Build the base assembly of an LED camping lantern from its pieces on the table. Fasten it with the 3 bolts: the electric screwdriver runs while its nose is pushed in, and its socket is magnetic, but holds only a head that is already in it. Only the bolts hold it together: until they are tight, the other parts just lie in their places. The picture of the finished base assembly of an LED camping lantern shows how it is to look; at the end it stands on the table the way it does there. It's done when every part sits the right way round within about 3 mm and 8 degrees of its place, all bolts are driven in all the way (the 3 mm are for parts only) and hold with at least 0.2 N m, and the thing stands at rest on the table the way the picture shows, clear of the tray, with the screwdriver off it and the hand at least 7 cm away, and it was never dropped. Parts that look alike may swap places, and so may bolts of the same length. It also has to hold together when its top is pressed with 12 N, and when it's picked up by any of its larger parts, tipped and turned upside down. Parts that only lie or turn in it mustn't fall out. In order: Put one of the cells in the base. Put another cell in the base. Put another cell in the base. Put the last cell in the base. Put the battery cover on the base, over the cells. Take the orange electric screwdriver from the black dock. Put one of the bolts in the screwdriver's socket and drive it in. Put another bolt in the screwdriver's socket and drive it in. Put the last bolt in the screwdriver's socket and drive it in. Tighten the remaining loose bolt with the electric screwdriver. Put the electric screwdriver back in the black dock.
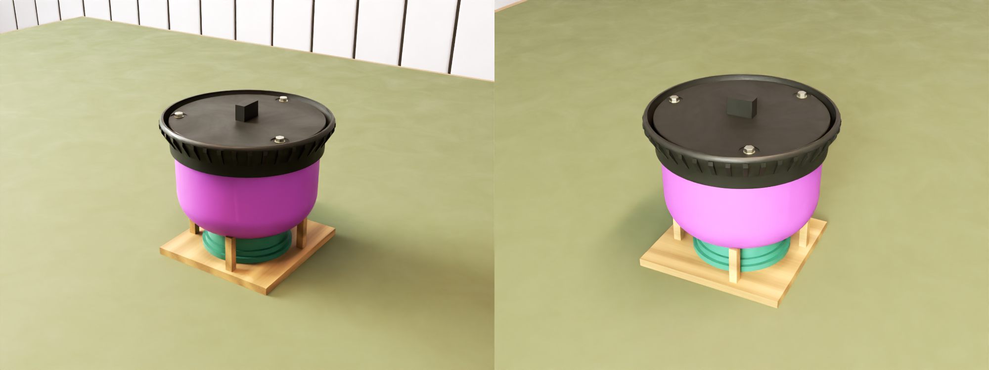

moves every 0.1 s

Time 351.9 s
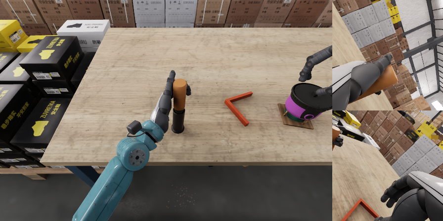C550 R587562322491598519459479589029t515525624i524569625m506569625e634554237 L520575327593466516514492401000t565404579i523428602m505433600e442613238 E500550

Li500507496m500506495
Li500507495m500505495
L499501499i500508495m500506494
Li500507495m500505494
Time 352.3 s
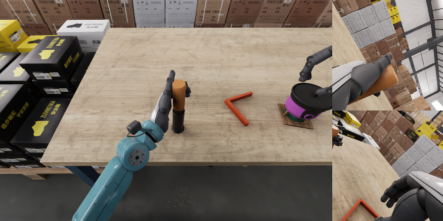C550 R587562322491598519459479589029t515525624i524569625m506569625e634553237 L520575327593466516514492401000t565404579i523434600m505438596e442613238 E500550

L500501500i500507494m500505494
Li499506496m500504495
L500501500i499507493m500505493
L500501500i500507493
